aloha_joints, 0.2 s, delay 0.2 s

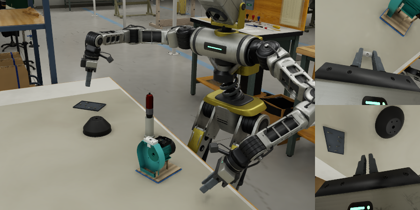R joints 75 74 -70 93 77 -89 48, 463 -451 191, 17 -11 -98, 50 86 -1, 9. L joints 53 63 -70 79 112 -49 -63, 510 314 47, 32 -54 -78, -86 -50 0, 27. Torso joints 391. Base. Camera 1278 920 724, -62 -68 -38, -74 67 1
[0.917, 1.102, -1.228, 1.377, 1.961, -0.853, -1.099, 0.24, 1.312, 1.287, -1.218, 1.630, 1.350, -1.545, 0.845, 0.08, 0.391, 0.000, 0.000, 0.000]

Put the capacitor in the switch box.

[0.920, 1.129, -1.206, 1.474, 1.938, -0.831, -1.144, 0.19, 1.322, 1.280, -1.195, 1.699, 1.388, -1.570, 0.820, 0.09, 0.391, 0.000, 0.000, 0.000]
